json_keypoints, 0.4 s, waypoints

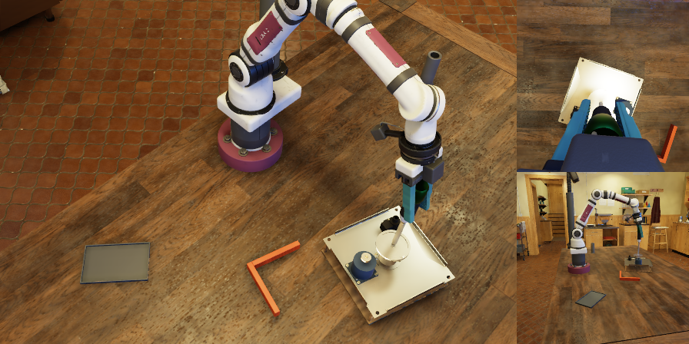R 483 -31 1019, 26 -2 -96, -7 -100 0, 34. Camera 673 -657 1880, -42 44 -79, 70 71 2
{"arm": {"points": [451.0, -29.5, 1135.2, 484.4, -4.3, 1019.5, 480.7, -58.2, 1019.4]}}

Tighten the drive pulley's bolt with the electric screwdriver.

{"arm": {"points": [451.1, -29.4, 1130.0, 483.3, -21.5, 1014.2, 481.9, -41.4, 1014.2]}}
